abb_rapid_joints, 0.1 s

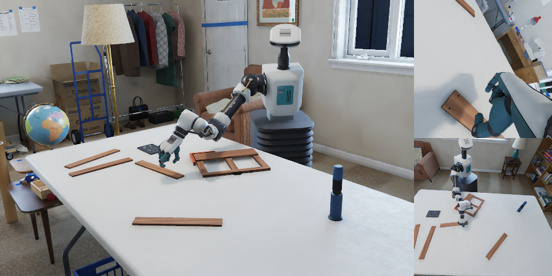R joints 48 38 74 4 -86 20, 557 -604 52, -16 -19 -97, 76 -65 0, 31, tips 16 16 107, 16 79 108, 6 44 74, -10 40 66, -21 39 59. Torso joints 190. Base. Camera 2263 -440 692, -96 1 -29, 2 100 -4
MoveAbsJ [48.0,38.3,74.3,4.5,-85.9,19.8], vmax, fine, tool0;
g_MoveTo 30.8;
Set_thumb [16.3,15.5,107.4];
Set_index [16.0,78.8,107.9];
Set_middle [6.5,43.8,74.0];
Set_ring [-9.8,40.0,65.7];
Set_little [-21.3,39.4,59.2];
Set_torso [189.7];
Set_base [0.0,0.0,0.0];

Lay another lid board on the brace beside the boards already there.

MoveAbsJ [45.7,43.5,75.9,15.7,-83.0,21.6], vmax, fine, tool0;
g_MoveTo 31.0;
Set_thumb [15.7,15.7,107.4];
Set_index [16.0,78.9,108.0];
Set_middle [6.5,43.9,74.0];
Set_ring [-9.8,39.9,65.7];
Set_little [-21.0,39.3,59.3];
